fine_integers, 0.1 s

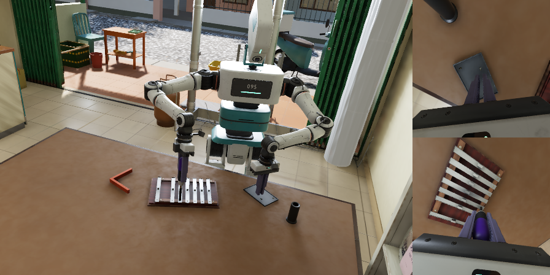R 543 -305 889, 23 1 -97, 89 41 21, 30. L 465 68 792, 0 0 -100, 39 -92 0, 10. Base. Camera 1704 -251 1703, -89 3 -46, -2 100 9
54298,-30458,88925,16016,24770,2002,3046,46505,6802,79180,30777,6215,-19,958,0,0,0

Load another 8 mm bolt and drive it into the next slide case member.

52867,-30583,88676,15334,23718,3114,2078,46507,6822,79148,30779,6219,-18,949,10,-2,-2
